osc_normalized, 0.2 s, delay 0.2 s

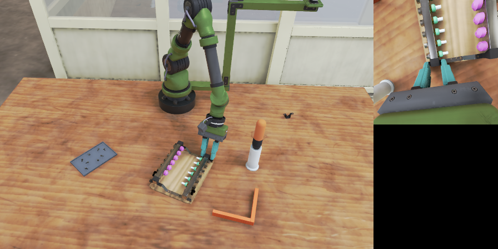R 340 144 31, 35 -14 -92, -38 -93 -1, 29. Camera 1109 109 884, -74 -4 -68, -6 100 0

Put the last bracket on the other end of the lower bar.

[-0.034, 0.066, 0.193, 0.039, 0.043, 0.042, -0.27]
